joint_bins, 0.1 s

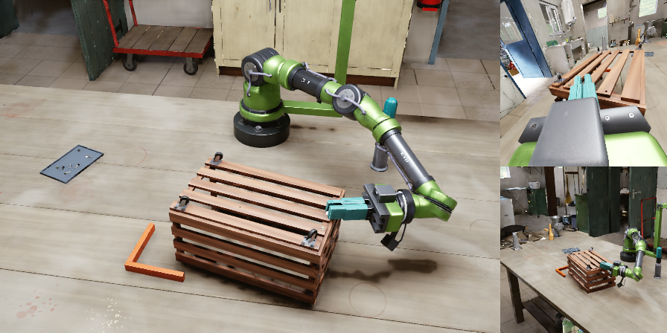R joints -55 83 -38 34 -99 136 59, 498 215 166, 30 -95 8, -95 -30 -1, 6. Camera 1207 175 805, -78 -14 -61, -16 99 -1

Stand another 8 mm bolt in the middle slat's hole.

128 128 128 128 128 128 128 30
